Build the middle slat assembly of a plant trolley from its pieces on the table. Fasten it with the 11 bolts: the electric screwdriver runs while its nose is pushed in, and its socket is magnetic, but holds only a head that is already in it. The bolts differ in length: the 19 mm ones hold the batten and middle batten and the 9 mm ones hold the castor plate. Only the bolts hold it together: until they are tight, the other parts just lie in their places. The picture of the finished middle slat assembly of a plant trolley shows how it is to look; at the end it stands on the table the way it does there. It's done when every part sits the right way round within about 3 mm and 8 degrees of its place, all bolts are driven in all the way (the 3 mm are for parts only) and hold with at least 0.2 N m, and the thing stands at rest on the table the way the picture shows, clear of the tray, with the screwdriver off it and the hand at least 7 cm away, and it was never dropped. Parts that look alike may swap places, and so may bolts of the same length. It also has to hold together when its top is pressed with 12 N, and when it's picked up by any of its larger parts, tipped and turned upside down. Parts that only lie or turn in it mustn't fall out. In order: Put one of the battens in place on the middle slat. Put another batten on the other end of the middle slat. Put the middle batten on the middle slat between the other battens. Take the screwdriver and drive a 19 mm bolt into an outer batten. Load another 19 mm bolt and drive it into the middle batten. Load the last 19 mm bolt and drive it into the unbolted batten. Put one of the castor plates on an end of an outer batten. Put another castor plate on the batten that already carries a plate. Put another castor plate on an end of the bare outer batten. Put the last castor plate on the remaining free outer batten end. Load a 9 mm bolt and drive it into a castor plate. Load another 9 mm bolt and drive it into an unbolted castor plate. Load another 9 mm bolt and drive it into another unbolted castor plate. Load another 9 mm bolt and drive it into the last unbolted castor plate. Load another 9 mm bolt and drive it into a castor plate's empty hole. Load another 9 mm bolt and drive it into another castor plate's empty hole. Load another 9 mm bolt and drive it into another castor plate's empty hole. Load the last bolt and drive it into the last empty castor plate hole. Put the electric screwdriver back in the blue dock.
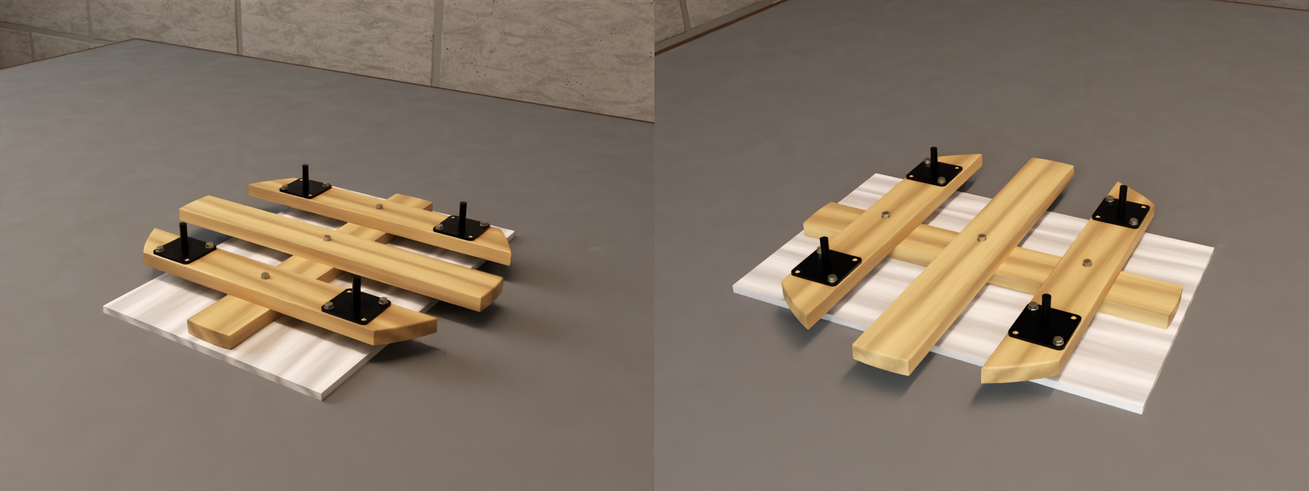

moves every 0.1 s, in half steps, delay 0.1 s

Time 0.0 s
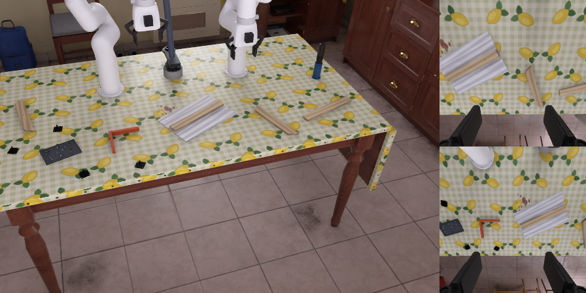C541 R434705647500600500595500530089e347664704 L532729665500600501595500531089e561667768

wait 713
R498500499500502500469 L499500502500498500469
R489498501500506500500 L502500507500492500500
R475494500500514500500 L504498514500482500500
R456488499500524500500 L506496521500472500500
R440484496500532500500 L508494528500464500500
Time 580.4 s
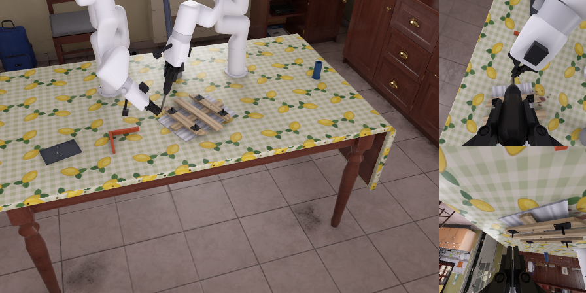C541 R441769619570571500487513598001e377660698 L456732627471594480439498579031e523663733

L500500500
hold
hold
hold
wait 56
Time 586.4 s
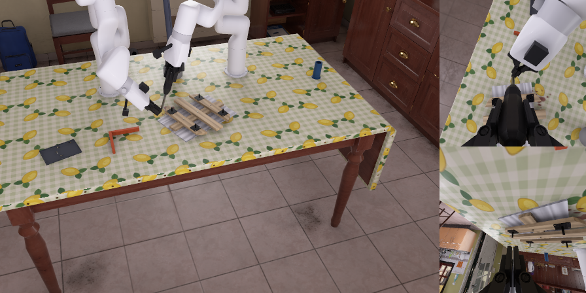C541 R442769620570571500487513598001e377660698 L456732627471594481439498579031e523663732

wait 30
R500500500500500500503
hold
R496500499
R484498497
R465500491497498501500
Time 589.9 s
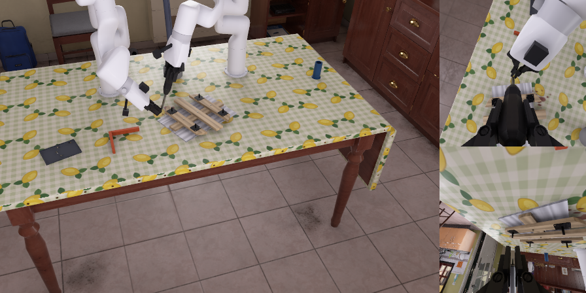C541 R442769620570571500486513598008e377660698 L456732627471594480439498579031e523663732

R443502487491494501500
R434506482486488504500 L501498503
R433506479479482508500 L503500511501500496500
R445506481474476509500 L503506524505500491500
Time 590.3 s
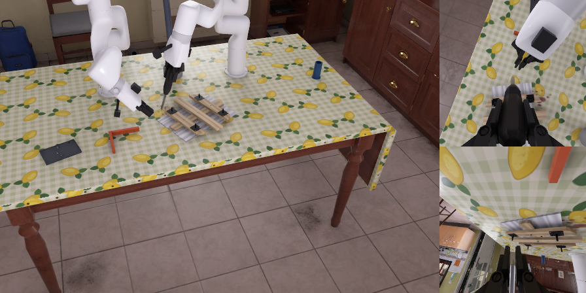C541 R431769617569573499482518597008e376660698 L456732627471594480439498579031e523663733

R445508476472474510500 L501514542509500486500
R443510474472474510500 L504524562512500481500
R445508476472474510500 L508528582515500478500
R441510482474476511500 L511534587516500476500
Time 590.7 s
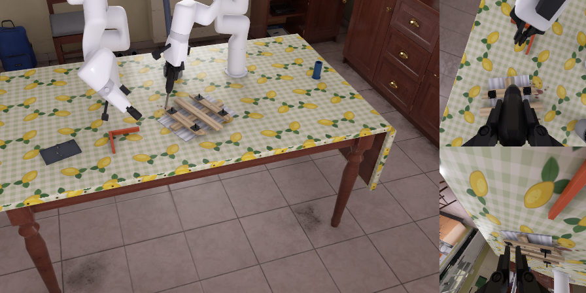C541 R418771612564577496462536585008e374660697 L457736637482598487439500579031e523662737

R445510481473474513500 L509544578516500476500
R443512480473474513500 L507552559512500481500
R444512478473472513500 L503550532507500490500
R445510476475472513500 L498542512504500495500
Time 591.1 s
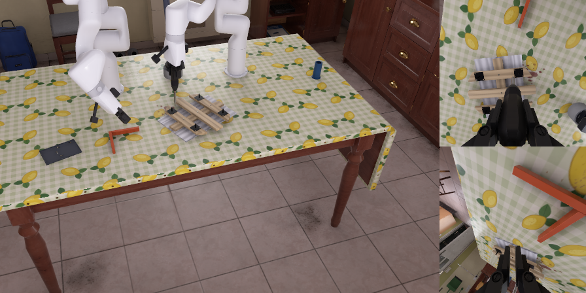C541 R406774608558581492444547568008e374660695 L459745652497600496439501579031e522662739

R446510477477472514500 L499528502
R442510478477472514500 L500520500
R449508482477472514500 L498508499
R444508478475472513500 L497506501
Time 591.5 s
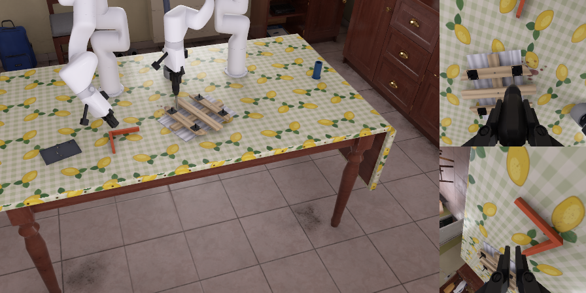C541 R397776604553584490429551549008e373660693 L459751652499600497439501579031e521662737

R446510479477472514500
R444510478479472514500
R444506478478470516500
R440508477478470516500
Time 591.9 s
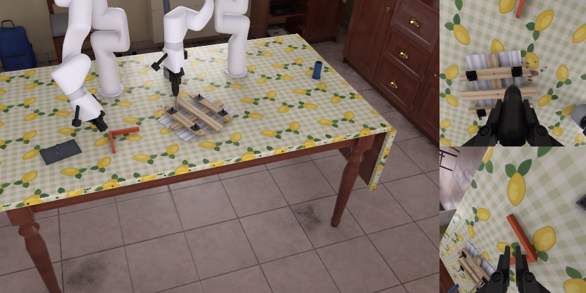C541 R385777600548587486417550525008e372661690 L458752652499600497439501579031e521662737

R446510479481470515500
R444510478481470515500
R446508479480470517500
R446506479482470517500
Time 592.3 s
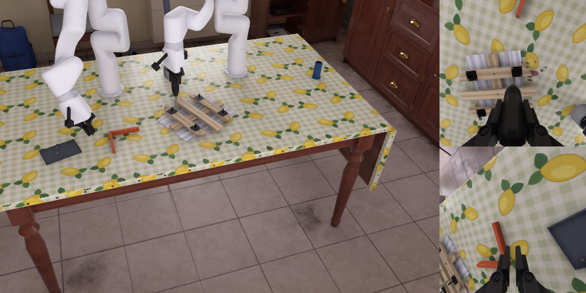C541 R372779595541590482409541496008e371662686 L458752652499600497439501579031e521662737

R446508479482470517500
R443508480483470516500
R445510481485470516500
R444508478484470518500
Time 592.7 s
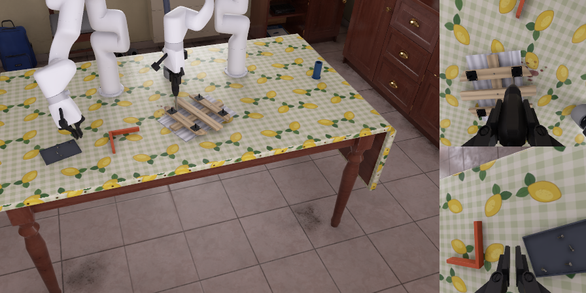C541 R362781591535591479408529474008e370663683 L458752652499600497439501579031e521662737

R442508478484468518500
R444510478486468519500
R444512478486468519500
R449520482488470517500
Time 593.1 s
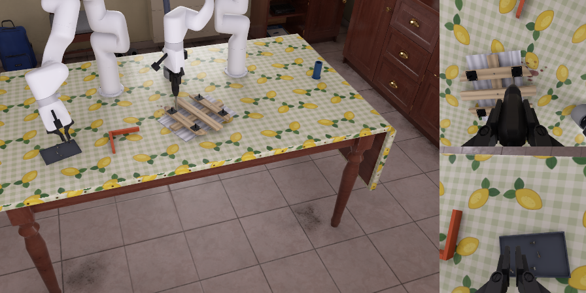C541 R349783586528593476415512449008e367665677 L458752652499600497439501579031e521662737

R457532484489476515500
R472542489493484510500
R485538493496492505500
R495524496
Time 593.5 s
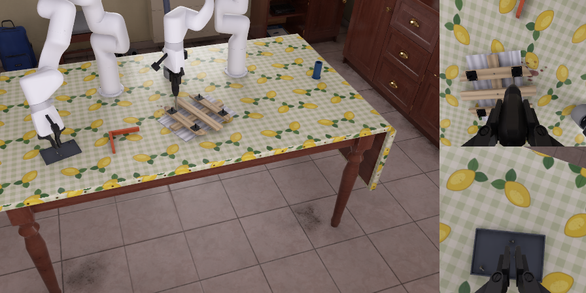C541 R341790583523594474424501436008e365669670 L458752652499600497439501579031e521662737

R503514499
R502512501
hold
hold
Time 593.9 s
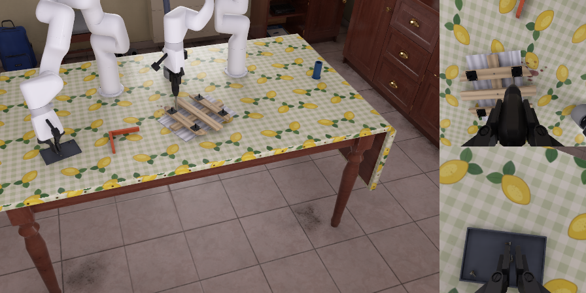C541 R341793583523594474424501435008e365669669 L458752652499600497439501579031e521662737

hold
hold
hold
hold
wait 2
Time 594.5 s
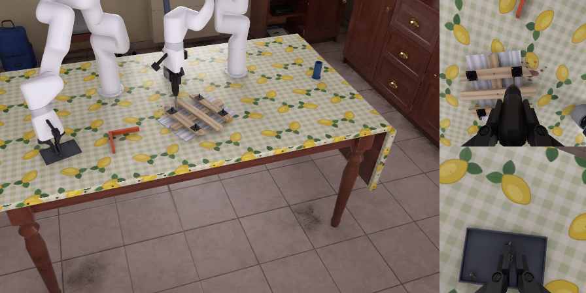C541 R341793583523594474424501435008e365669669 L458752652499600497439501579031e521662737

hold
hold
hold
hold
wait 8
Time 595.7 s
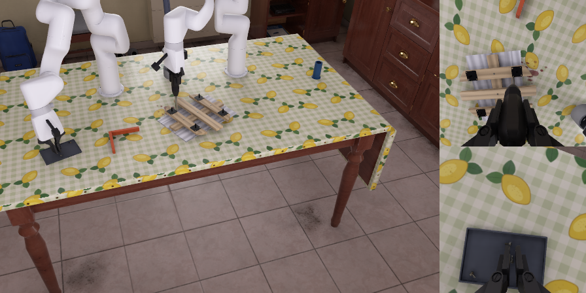C541 R341793583523594474424501435008e365669669 L458752652499600497439501579031e521662737

hold
hold
hold
hold
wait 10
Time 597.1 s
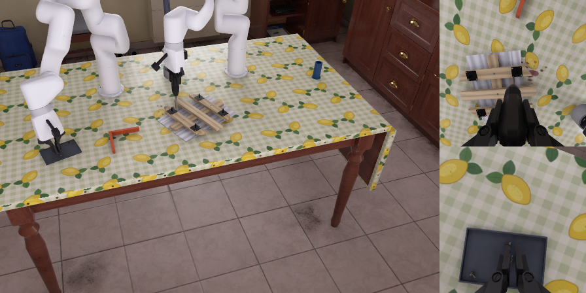C541 R341793583523594474424501435008e365669669 L458752652499600497439501579031e521662737

hold
hold
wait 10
R499504502 L498500499
R501512503499498502500 L496502499
